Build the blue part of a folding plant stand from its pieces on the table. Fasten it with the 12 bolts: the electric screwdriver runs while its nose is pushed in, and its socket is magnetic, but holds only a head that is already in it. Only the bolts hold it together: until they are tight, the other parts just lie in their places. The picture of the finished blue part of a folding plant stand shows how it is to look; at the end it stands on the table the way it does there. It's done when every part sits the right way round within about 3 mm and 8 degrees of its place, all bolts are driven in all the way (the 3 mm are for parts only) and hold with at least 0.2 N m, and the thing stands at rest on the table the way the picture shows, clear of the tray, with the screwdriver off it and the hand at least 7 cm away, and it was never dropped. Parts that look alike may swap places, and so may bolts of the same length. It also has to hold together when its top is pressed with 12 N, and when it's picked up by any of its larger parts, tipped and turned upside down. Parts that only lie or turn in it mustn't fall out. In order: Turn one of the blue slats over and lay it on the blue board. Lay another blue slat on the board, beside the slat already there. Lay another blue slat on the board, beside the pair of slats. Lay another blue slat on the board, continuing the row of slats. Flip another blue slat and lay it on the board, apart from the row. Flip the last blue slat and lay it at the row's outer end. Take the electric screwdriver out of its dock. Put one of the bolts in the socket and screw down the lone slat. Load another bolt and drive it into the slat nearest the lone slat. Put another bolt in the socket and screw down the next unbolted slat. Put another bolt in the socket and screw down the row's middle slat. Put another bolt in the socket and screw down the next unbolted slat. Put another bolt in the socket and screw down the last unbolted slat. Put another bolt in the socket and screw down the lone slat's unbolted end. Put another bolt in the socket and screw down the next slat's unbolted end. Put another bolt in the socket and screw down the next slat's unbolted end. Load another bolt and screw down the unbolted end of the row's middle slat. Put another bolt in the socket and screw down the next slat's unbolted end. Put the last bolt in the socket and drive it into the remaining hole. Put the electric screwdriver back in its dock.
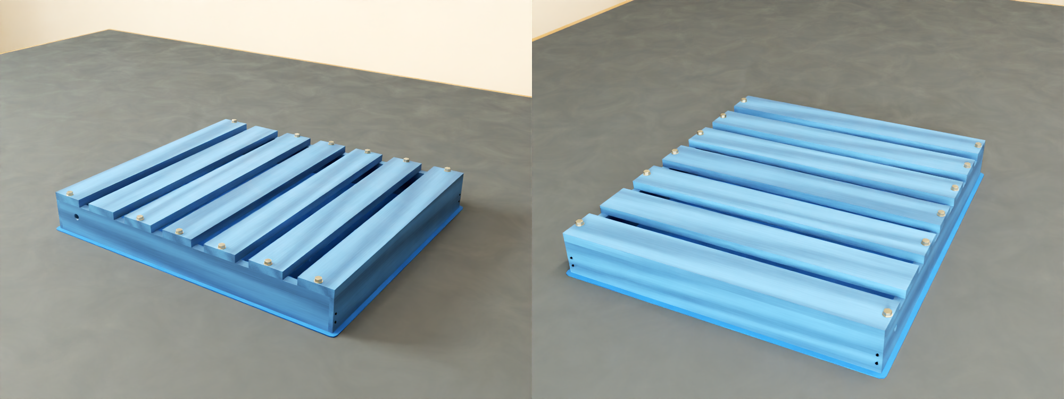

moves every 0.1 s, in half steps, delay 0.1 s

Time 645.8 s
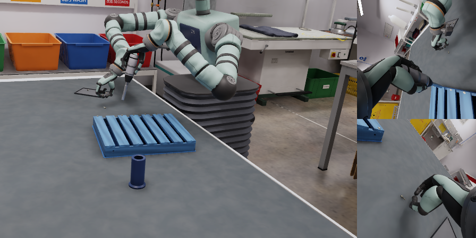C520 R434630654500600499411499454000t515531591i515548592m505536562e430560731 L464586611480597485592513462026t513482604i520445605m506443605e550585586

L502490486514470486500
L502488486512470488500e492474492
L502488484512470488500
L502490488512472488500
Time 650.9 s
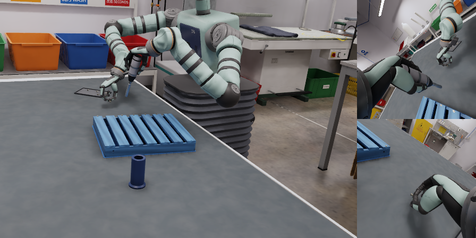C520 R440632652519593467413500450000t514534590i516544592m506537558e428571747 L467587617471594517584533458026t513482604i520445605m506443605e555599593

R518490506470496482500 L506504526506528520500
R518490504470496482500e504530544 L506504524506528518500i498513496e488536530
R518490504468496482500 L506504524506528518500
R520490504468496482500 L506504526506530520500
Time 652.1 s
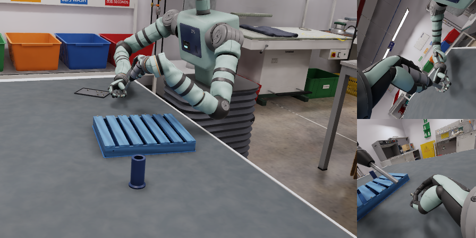C520 R452627651550543425418497443000t515535590i516544592m506537557e440599769 L467594633456575550530564429026t513482604i520445605m506443605e549615608

R502496502496500498500 L494512512
L496504508
hold
hold
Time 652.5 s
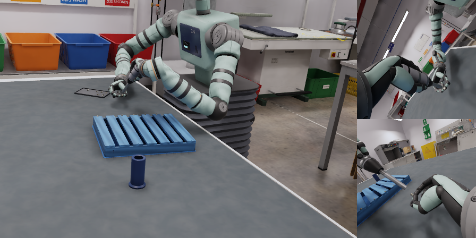C520 R453626652551540424418496443000t515535590i516544592m506537557e440600770 L466596635457575550529564429026t513482604i520445605m506443605e548616610

Lt502475492
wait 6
Rt501502499
hold
hold
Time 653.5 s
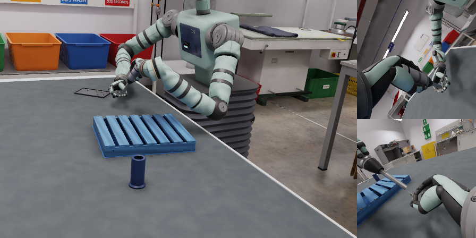C520 R453626652551540424418496443000t515535590i516544592m506537557e440600770 L466596635457575550530564429026t513482604i520445605m506443605e548616610

hold
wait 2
R502496502502500502500 L502496502500498498500
R502496500506500506500e484480490 L504496500502494496500
R502494500510500510500 L504496500504492496500
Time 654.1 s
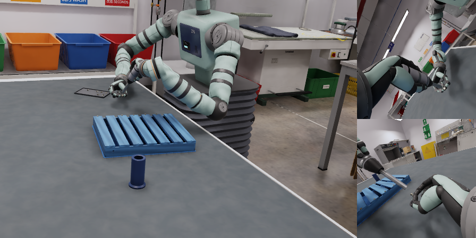C520 R453626652550542424418496443000t515535590i516544592m506537557e439598769 L466596635457575550531564430026t513482604i520445605m506443605e549617610

R502492500514500512500 L502496500504492496500
R502492502514500510500 L502496500504496496500
R502494502510498508500
L502496502t501475492
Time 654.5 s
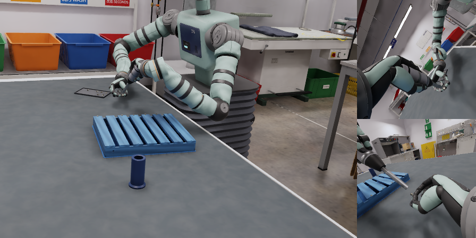C520 R453626652547553429418495442000t515535590i516544592m506537557e435592766 L466596634457575550536565433026t513482604i520445605m506443605e550617611

R500494502502500502500
hold
Lt502475492
hold
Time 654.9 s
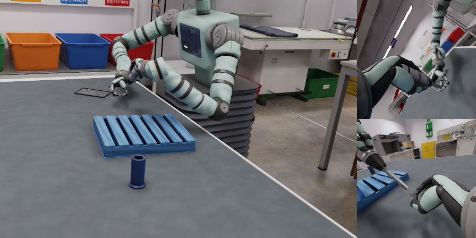C520 R453626652546554430418495442000t515535590i516544592m506537557e434591766 L466597634457575550536565433026t512482604i520445605m506443605e550617611

hold
Rt500502499
Lt503475492
hold
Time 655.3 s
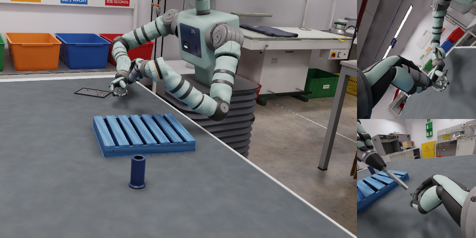C520 R453626652546554430418495442000t515535590i516544592m506537557e434591766 L466597634457575550536565433026t512482604i520445605m506443605e550617611

hold
hold
hold
hold
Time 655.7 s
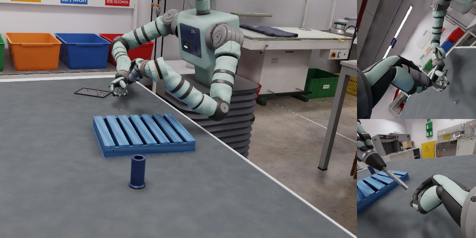C520 R453626652546554430418495442000t515535590i516544592m506537557e434591766 L466597634457575550536565433026t512482604i520445605m506443605e550617611

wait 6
Li499513496
hold
hold
Li497512496
hold
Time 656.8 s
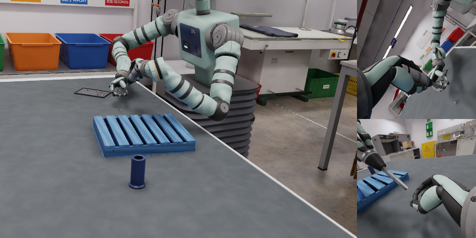C520 R453626652546554430418495442000t515535590i516544592m506537557e434591766 L466597634457575550536565433026t512482604i521445605m506443605e550617611

Lt504475492
hold
hold
Lt502474492m499511496
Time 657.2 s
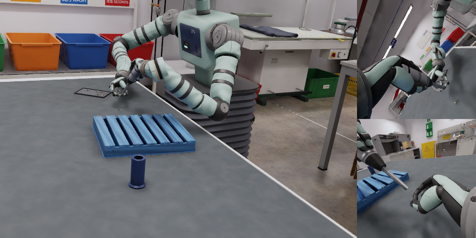C520 R453626652546554430418495442000t515535590i516544592m506537557e434591766 L466597634457575550536565433026t514483604i520445605m506444605e550617611

hold
hold
hold
L502494502
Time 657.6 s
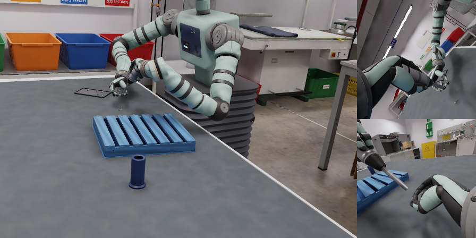C520 R453626652546554430418495442000t515535590i516544592m506537557e434591766 L466596635457575550536565433026t514483604i520445605m505444605e550617611

hold
L504492502500498502500e494504508
Lt501474492
L502492502500500502500
hold
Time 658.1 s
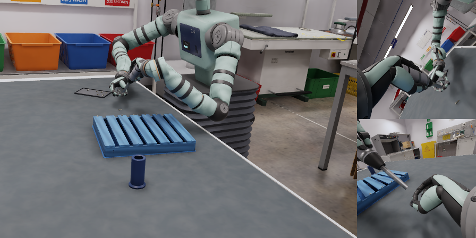C520 R453626652546554430418495442000t515535590i516544592m506537557e434591766 L466596635456574550536566434026t513482604i520445605m505444605e550618612

hold
hold
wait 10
Lt501474492
hold
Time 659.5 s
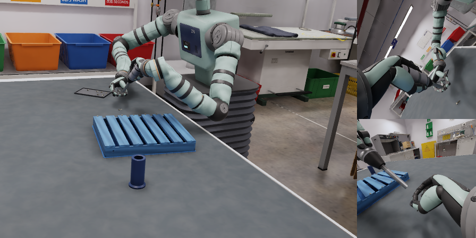C520 R453626652546554430418495442000t515535590i516544592m506537557e434591766 L466596634456574550536566434026t513482604i520445605m505444605e550618612

hold
R502492500 L502492502
R502486502 L502486500
R498478508502500502500 L502478498498496498500
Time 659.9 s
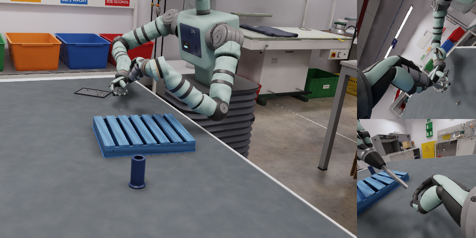C520 R453625652546554430418495442000t515535590i516544592m506537557e434591766 L466595634456574550536566434026t512482604i520445605m505444605e549617611

R490470516504498506500 L502474496498492496500
R482460530510496510500 L502474490496488492500
R472454544514494512500 L502476482496482486500
R460452556518494516500e470386530 L500480478494476482500
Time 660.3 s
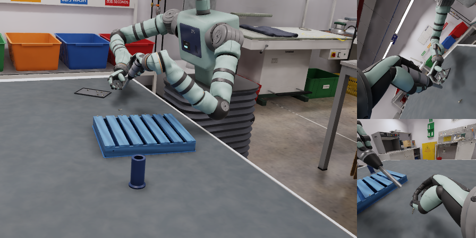C520 R448617658544562435420494440000t515535590i516544592m506537557e429578770 L466590631457579544547561436026t512482604i520445605m505444605e550614606

R454454566524492520500 L500486476494472480500t503475492
R451454572526490522500 L502486474494470480500
R451452572526492522500 L502486474492472480500
R453450570526492520500 L500488474492472480500e504470474
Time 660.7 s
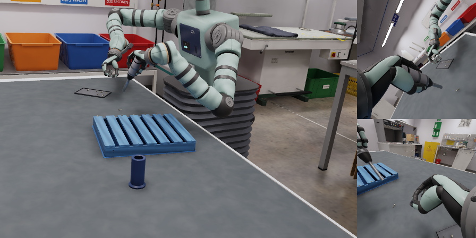C520 R437608673536579450425492434000t515535590i516544592m506537557e427551779 L466588625462587530568549446026t512482604i520445605m505444605e553607599

R451452570526490520500 L500488474492472480500
R451452570526490522500 L500486474492472480500
R451452570526492522500 L500486474492470480500
R451452570526492522500e538418524 L500486474492470480500
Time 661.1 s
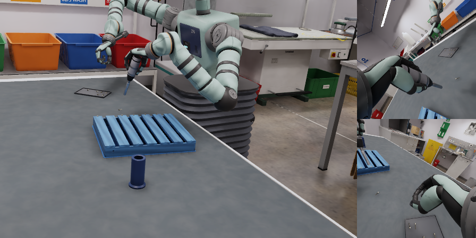C520 R426599689525591467431493428000t515535590i516544592m506537557e434529787 L466587618471594518586534461026t512482604i520445605m505444605e554599593

R451454570526492522500 L500488474494472480500
R453454570526492522500 L498488472492472480500e490454472
R455456570526492520500 L498488472492472480500
R458458562524492518500 L498486472492472480500
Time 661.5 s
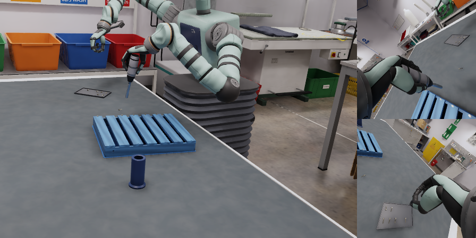C520 R415589705511598486436496423000t515535590i516544592m506537557e442520795 L465585612484598508596517480026t512482604i520445605m505444605e553588586

R464464554522492518500 L500486474492472480500
R474474542516494514500 L500488476494474482500
R484480526510498508500 L500488478494476484500
R492488512 L500490484496482488500
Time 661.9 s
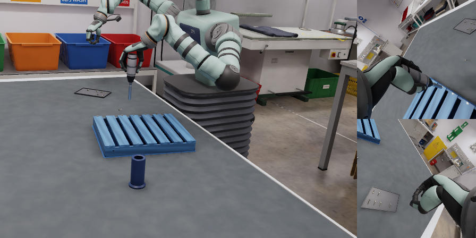C520 R408584714501600498439499420000t515535590i516544592m506537557e446519800 L465584606498600501600502499026t512482604i520445605m505444605e551576582

L500492490498490492500
R502498502
hold
Lt503475492
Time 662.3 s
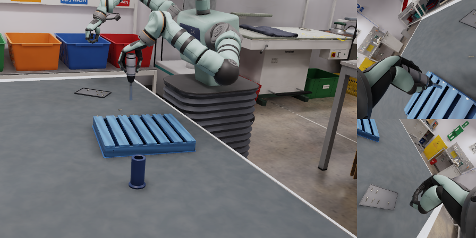C520 R408584714501600498439499421000t515535590i516544592m506537557e446519800 L465584604501600500600499504026t512482604i520445605m505444605e550573582

L502494502498500500500
hold
hold
hold
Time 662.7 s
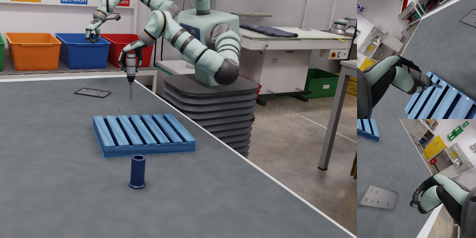C520 R408584715501600498439499421000t515535590i516544592m506537557e446519800 L465583604501600499600499504026t512482604i520445605m505444605e550573582

Lm499512495
hold
hold
hold
hold
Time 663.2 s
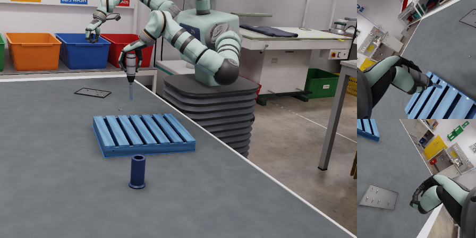C520 R408583714501600498439499421000t515535590i516544592m506537557e446519800 L465583604501600499600499504026t512482604i520445605m504444605e550573582

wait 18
Lt502475492
hold
hold
hold
hold
hold
hold
hold
Lm501512495
hold
hold
hold
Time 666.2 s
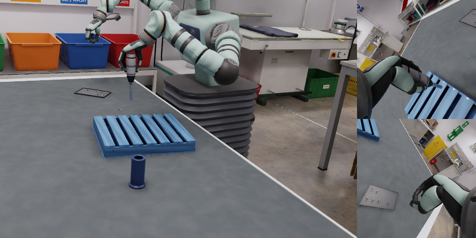C520 R408584714501600498439499421000t515535590i516544592m506537557e446519800 L465583604501600499600499504026t512482604i520445605m505444605e550573582

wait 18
Lt503475492
hold
hold
hold
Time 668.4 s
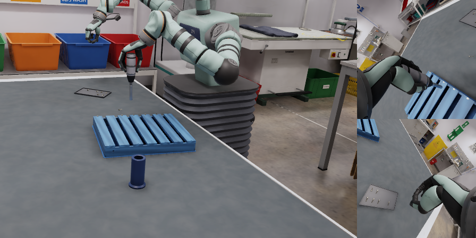C520 R408584714501600498439499421000t515535590i516544592m506537557e446519800 L465583604501600499600499504026t512482604i520445605m505444605e550573582

hold
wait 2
R506500496500496500500
R510504490500490500500
R516512480500484500500t500501499i500499499
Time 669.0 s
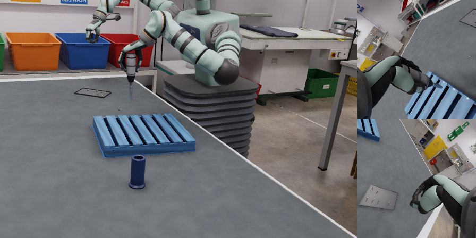C520 R408584714501600498441499419000t515535590i516544592m506537557e445519799 L465583604501600499600499504026t513482604i520445605m505444605e550573582

R522520470500478500500t500498500i500502500m500500502e482494468
R528528460500472500500t499496500i499504500m500500504
R532530454500466500500m500500504
R532530454498464500500t500497500i500503500m500500502
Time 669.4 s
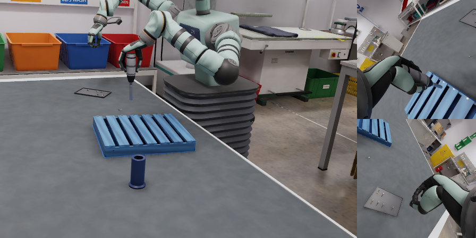C520 R413590706501600499457500410000t515533590i516546591m506536560e441519791 L465583604501600499600499504026t513482604i520445605m505444605e549573582

R534530454498466500500m500500502
R534530452498466500500
R534532452498464500500
R534532452500464500500
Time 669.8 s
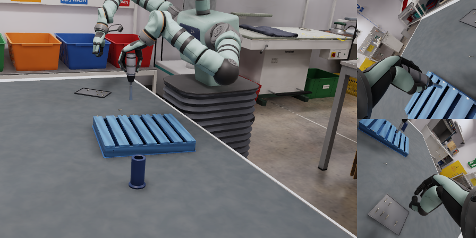C520 R420597695501600499484499401000t515531590i516548591m506536563e434523782 L465583604501600499600499504026t513482604i520445605m505444605e550573582

R534530452500466500500
R534530452498466500500
R534530454498466500500
R532530454498464500500e478544448
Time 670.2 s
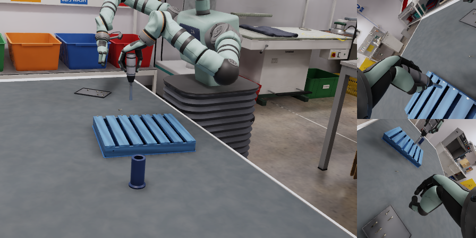C520 R428606682501600500514500401000t515531590i516548591m506536563e429531771 L465583604501600499600499504026t513482604i520445605m505444605e550573582

R532530454498464500500
R532530454498466500500
R532530454498466500500
R534532454500466500500
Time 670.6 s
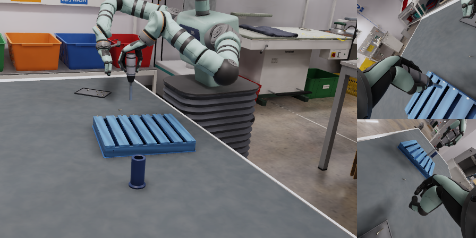C520 R433612673502600500537499407000t515531590i516548591m506536563e425541759 L465583604501600499600499504026t513482604i520445605m505444605e549573581

R534532454500466500500
R532532454498466500500
R532532454498466502500e510548434 L502496502
R534532454498466502500
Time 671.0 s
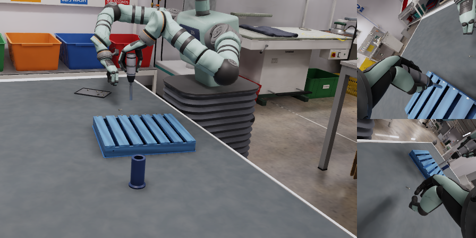C520 R440620662502600500561499421000t515531590i516548591m506536563e426552745 L465584604501600499600499504026t513482604i520445605m505444605e550573581

R534530454498466500500
R530530458500468500500
R526524464500474502500
R518516476498482502500
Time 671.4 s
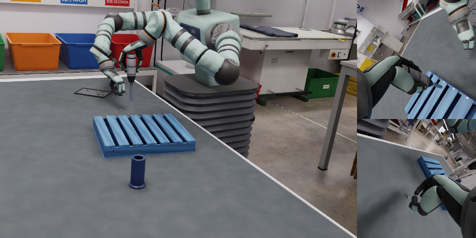C520 R447627651502600501579499439000t515531590i516548591m506536563e430562731 L465584604501600499600499504026t513482604i520445605m505444605e550573582

R512508488498488500500
R508500496
hold
hold
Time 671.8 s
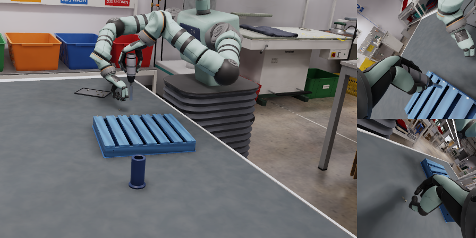C520 R449630648502600500584498445000t515531590i516548591m506536563e432564728 L465584604501600499600499504026t513482604i520445605m505444605e550573582

hold
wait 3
R500498504
R502506504
R504514504500500502500
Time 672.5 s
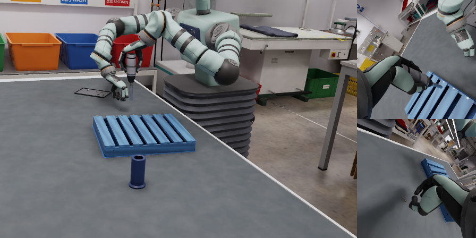C520 R449630648502600500583498445000t515531590i516548591m506536563e432564728 L465584604501600499600499504026t513482604i520445605m505444605e550573582

R506524506e504512494
R506532508
R504532506
R504526506
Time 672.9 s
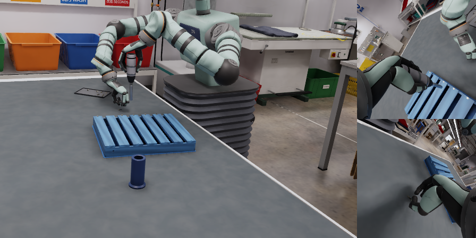C520 R450638649501600501583499445000t515531590i516548591m506536563e433568727 L465584604501600499600499504026t513482604i520445605m505444605e550573582

R502516504
R502508504
R502504504
hold
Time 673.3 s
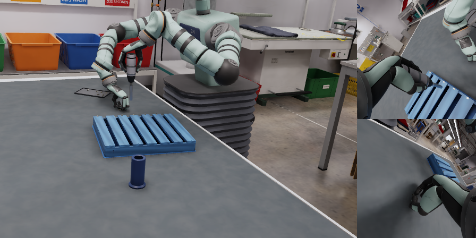C520 R450641649501600501583499445000t515531590i516548591m506536563e434570727 L465584604501600499600499504026t513482604i520445605m505444605e550573582

R500498502
hold
Ri499500501
hold
Lm499512494
hold
R502500502t500501500i500499501
Rt500505500i501496500 Lm500512495
